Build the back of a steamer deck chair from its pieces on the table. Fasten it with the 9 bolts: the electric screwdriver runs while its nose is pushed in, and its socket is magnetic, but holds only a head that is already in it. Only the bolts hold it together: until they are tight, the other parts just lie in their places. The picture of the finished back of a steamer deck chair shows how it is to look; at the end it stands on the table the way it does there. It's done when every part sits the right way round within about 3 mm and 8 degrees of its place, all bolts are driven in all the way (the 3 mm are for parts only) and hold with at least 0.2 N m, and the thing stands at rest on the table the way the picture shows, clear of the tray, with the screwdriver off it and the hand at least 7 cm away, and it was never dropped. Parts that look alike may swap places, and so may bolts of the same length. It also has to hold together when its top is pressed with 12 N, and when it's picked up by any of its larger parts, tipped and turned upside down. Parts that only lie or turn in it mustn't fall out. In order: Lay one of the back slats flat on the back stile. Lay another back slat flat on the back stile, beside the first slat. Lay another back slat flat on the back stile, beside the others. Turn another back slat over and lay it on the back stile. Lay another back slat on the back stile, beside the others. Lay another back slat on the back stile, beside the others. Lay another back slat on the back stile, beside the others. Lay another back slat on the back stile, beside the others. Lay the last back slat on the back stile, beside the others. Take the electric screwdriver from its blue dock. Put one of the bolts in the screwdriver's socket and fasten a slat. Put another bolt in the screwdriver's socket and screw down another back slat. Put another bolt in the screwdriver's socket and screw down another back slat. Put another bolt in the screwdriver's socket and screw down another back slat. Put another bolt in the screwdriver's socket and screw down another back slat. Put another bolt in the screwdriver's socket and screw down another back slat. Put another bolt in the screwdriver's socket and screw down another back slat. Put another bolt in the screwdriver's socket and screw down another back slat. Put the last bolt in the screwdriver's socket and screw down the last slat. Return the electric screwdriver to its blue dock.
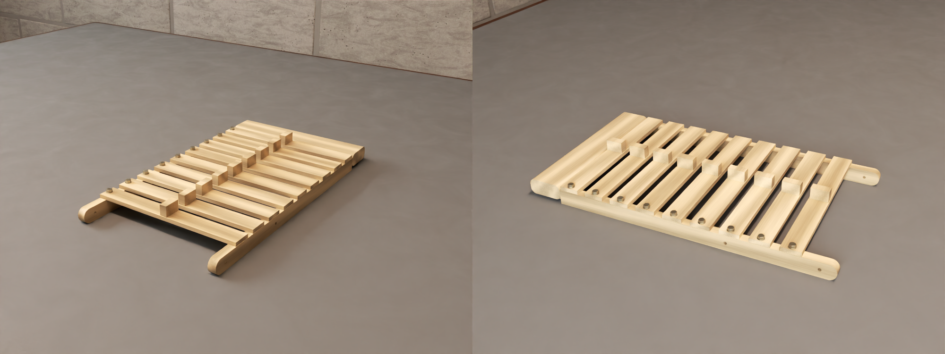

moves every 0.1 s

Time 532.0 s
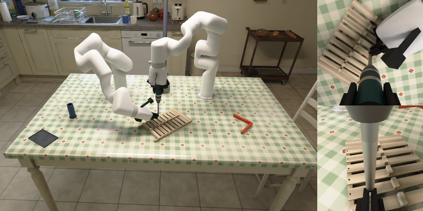C534 R495703527578550536542500409002e399604570 L499659529500600499403501524034e580579597

L501500500500460500500
L500499500500454500500
L500498500500453500500
L500499501500453500500
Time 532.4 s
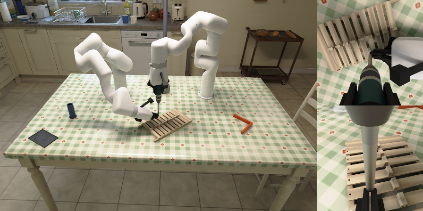C534 R495703527578550536542500409002e399604570 L499659529501600499409500458034e579579597

L500499501500454500500
L500499500500466501500
L500499500500495500500
L500499500500512500500
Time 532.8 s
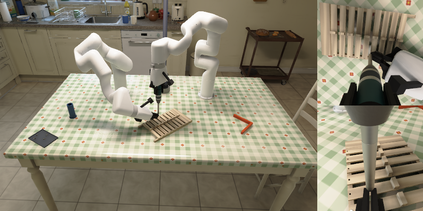C534 R495703527578550536542500409002e399604570 L499659529501600499426500433034e580579597

L500500500500511500500
hold
hold
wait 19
R500500500500500500514
